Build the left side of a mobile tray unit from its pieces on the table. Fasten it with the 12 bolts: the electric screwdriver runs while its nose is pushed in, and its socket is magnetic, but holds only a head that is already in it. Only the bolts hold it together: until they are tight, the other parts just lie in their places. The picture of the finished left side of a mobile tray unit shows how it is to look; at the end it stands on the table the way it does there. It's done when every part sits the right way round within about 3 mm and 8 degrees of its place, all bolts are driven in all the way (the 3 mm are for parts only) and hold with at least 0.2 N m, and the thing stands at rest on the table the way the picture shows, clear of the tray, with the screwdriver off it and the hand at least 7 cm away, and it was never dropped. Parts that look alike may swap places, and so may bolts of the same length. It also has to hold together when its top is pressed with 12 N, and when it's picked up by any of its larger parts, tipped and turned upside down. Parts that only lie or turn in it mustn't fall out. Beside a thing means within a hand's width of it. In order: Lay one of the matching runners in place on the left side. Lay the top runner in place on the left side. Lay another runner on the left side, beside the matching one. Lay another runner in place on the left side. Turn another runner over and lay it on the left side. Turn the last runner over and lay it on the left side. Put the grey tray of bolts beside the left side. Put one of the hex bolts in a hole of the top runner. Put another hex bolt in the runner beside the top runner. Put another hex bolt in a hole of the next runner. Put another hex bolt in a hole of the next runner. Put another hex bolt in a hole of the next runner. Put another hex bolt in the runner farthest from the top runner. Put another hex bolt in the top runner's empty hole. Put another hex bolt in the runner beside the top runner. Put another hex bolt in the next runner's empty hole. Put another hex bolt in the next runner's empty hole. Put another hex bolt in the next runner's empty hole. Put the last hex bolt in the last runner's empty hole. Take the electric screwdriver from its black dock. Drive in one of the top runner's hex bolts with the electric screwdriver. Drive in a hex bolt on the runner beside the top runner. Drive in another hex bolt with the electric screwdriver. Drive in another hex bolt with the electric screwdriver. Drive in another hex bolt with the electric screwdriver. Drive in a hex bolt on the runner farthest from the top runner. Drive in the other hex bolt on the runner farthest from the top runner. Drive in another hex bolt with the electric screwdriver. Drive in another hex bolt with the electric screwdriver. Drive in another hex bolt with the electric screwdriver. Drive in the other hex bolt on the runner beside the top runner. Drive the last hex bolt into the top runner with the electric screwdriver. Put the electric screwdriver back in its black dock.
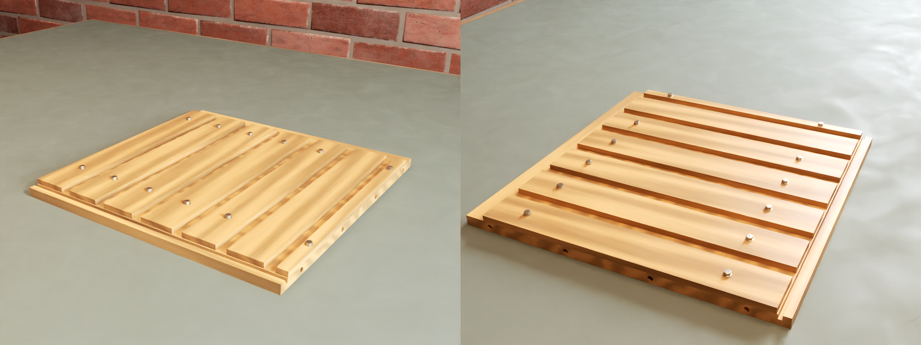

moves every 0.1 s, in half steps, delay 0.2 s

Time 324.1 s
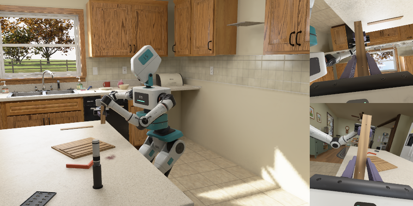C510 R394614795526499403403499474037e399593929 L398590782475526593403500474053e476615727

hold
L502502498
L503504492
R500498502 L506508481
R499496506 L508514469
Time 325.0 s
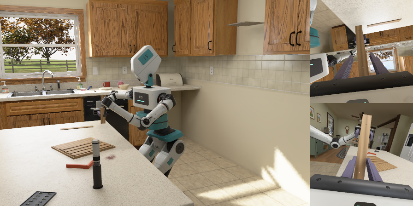C510 R393613798526499403403499474037e401590930 L400593775475526593403500474061e479616724

R497496510 L504508485
R498498504
hold
hold
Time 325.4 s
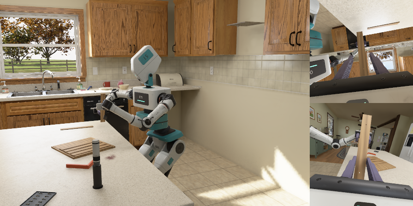C510 R393611801526499403403499474037e402587932 L401595770475526593403500474061e481616723

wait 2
L502500500498502500500
L509496493492504503500
L518492486485506506500
R500500500 L533486474473512509500
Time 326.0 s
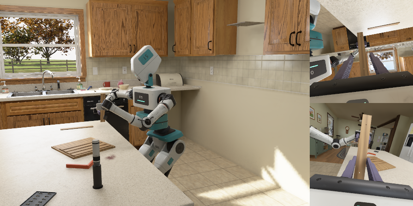C510 R393611801526499403403499474037e402588932 L402595770476528593403498476061e481615723

L544482463461520513500e506428465
L551484456455522513500e519410454
L555490451453522516500e531410456
L556498449453524516500e540414461
